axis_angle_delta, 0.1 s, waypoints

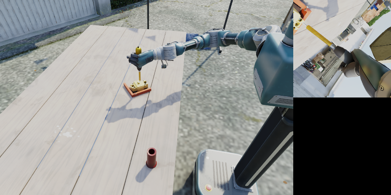R 700 -177 998, 96 -28 0, 28 94 -21, 0, tips 10 51 119, 19 38 118, 6 39 72, -10 40 71, -22 38 68. Base. Camera 422 677 1538, 15 -71 -69, -98 -20 -1

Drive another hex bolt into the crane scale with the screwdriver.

position: 0.1 -2.4 -2.2; rotation: 0.85 0.18 -0.50 7.0; gripper: 0.0; thumb: 0.9 2.2 -1.1; index: 0.2 -1.1 -0.8; middle: 0.0 0.1 -0.3; ring: 0.0 0.0 -0.4; little: 0.1 0.1 -0.9
base: 0.0 0.0 0.0
